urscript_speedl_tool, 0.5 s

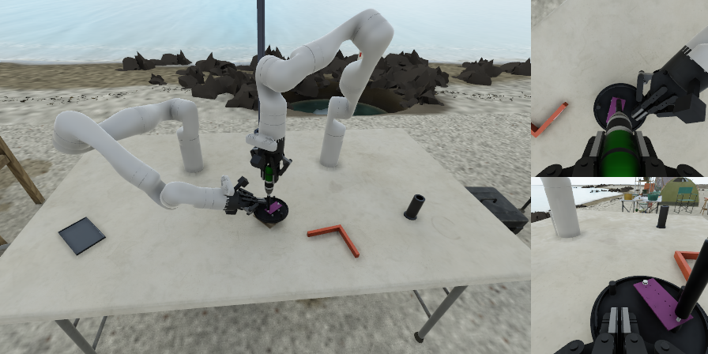R -9 665 688, 85 40 34, 37 0 -93, 3. L 24 501 642, -1 100 0, -87 -1 50, 30. Camera 741, 1 62 78, 100 -2 0

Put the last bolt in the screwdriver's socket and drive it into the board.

speedl(in_tool([0.000, 0.000, 0.000, 0.00, 0.00, 0.00]), a=5) # right
rq_move(242) # right
speedl(in_tool([0.001, -0.001, 0.014, 0.00, 0.00, 0.00]), a=5) # left
rq_move(254) # left
